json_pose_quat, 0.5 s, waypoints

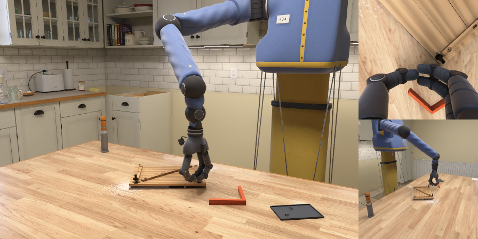R 805 -183 57, -1 1 -100, -96 27 1, 0, tips 0 -10 158, 15 6 159, -15 8 160. Base. Camera 1840 395 523, -83 -52 -19, -53 85 0
{"arm": {"position": [0.805, -0.183, 0.057], "rotation": [0.000, -0.603, 0.798, 0.005], "gripper": 0.000, "thumb": [0.000, -0.010, 0.158], "index": [0.015, 0.006, 0.159], "middle": [-0.015, 0.008, 0.160]}, "base": [0.000, 0.000, 0.000]}

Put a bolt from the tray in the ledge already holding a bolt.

{"arm": {"position": [0.826, -0.287, 0.067], "rotation": [-0.001, -0.835, 0.550, 0.002], "thumb": [0.000, -0.009, 0.157], "middle": [-0.015, 0.007, 0.160]}}
